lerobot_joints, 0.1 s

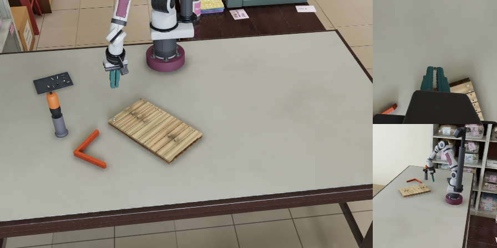R joints 30 29 114 -31 50 134, 270 -217 95, -18 -14 -97, -28 96 -8, 6. Camera 1654 -99 1130, -73 8 -67, 12 99 -1
{"j1.pos": 30.4, "j2.pos": 29.2, "j3.pos": 114.1, "j4.pos": -30.9, "j5.pos": 50.3, "j6.pos": 134.1, "grip.pos": 7}

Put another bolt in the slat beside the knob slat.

{"j1.pos": 18.2, "j2.pos": 33.4, "j3.pos": 110.5, "j4.pos": -37.5, "j5.pos": 60.0, "j6.pos": 135.5, "grip.pos": 0}
